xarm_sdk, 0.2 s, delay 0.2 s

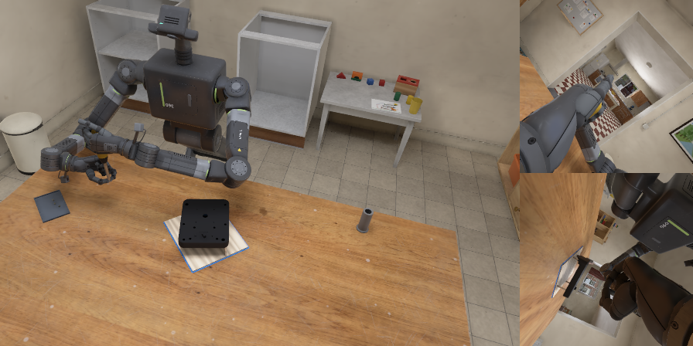R 432 -116 157, 40 89 -20, -91 41 0, 0, tips 18 40 107, 19 51 108, 7 45 63, -10 43 56, -22 42 51. L 394 -170 362, -59 -80 10, -81 58 -11, 0, tips 66 -95 80, 22 -46 82, 5 -43 79, -11 -40 77, -29 -49 77. Base. Camera 1317 625 1126, -75 -17 -65, -27 96 7
right.set_servo_cartesian([431.6, -116.5, 157.4, 178.9, 78.7, -115.3])
right.set_gripper_position(0)
right.move_thumb(17.9, 39.6, 106.6)
right.move_index(19.3, 51.4, 108.4)
right.move_middle(6.9, 44.6, 63.0)
right.move_ring(-9.9, 42.6, 56.0)
right.move_little(-22.2, 41.9, 50.8)
left.set_servo_cartesian([394.2, -169.7, 362.5, -47.2, -81.2, 101.0])
left.set_gripper_position(0)
left.move_thumb(66.2, -94.8, 79.5)
left.move_index(21.5, -46.5, 82.1)
left.move_middle(4.7, -42.6, 79.4)
left.move_ring(-11.3, -40.3, 77.1)
left.move_little(-28.9, -49.0, 76.8)
base.move(0.0, 0.0, 0.0)

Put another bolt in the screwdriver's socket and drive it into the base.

right.set_servo_cartesian([432.5, -117.1, 157.4, 179.0, 78.6, -116.1])
right.move_thumb(20.8, 60.2, 91.3)
right.move_index(23.4, 32.3, 93.2)
right.move_middle(6.9, 44.6, 62.9)
right.move_ring(-10.0, 42.8, 55.9)
right.move_little(-21.1, 41.9, 50.8)
left.set_servo_cartesian([394.4, -169.4, 363.3, -47.8, -81.2, 101.6])
left.set_gripper_position(5)
left.move_thumb(64.7, -94.9, 80.0)
left.move_index(21.5, -45.7, 78.2)
left.move_middle(4.8, -42.6, 75.3)
left.move_ring(-11.3, -40.5, 73.3)
left.move_little(-28.9, -48.6, 75.5)
base.move(0.0, 0.3, 0.0)
